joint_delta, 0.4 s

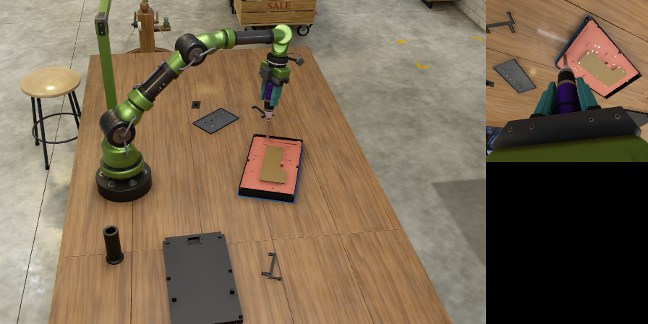R joints -19 45 3 54 -40 111 135, 482 172 942, -15 -9 -99, 50 -86 0, 39. Camera 143 -1389 1902, 13 78 -61, 99 -14 3

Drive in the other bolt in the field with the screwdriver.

R500502501506505491506462
